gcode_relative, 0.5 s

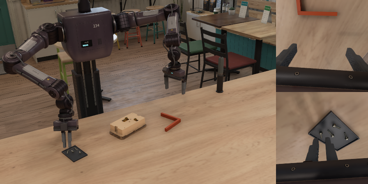R 546 -298 803, 31 -15 -94, 44 90 0, 14. L 466 353 913, 0 1 -100, -94 -34 0, 109. Base. Camera 1919 -507 1662, -84 36 -41, 42 91 -5

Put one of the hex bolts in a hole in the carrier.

T1 G91 G1 X-0.8 Y-1.3 Z-17.4 A0.3 B0.2 C1.2 S13.9
